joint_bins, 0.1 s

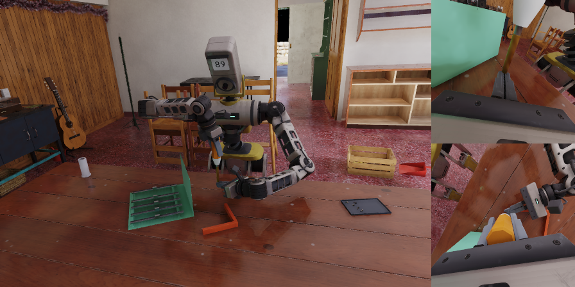R joints 108 18 -88 92 -59 89 120, 376 16 980, -19 18 -97, 69 72 0, 33. L joints 44 28 -48 81 -57 87 -82, 385 22 835, -50 -83 -25, -86 52 1, 1. Torso joints 298. Base. Camera 1347 304 1417, -89 -27 -37, -26 96 -6

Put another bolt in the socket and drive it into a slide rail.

128 128 128 128 128 128 128 52 128 128 128 128 128 128 128 0 128 128 128 128
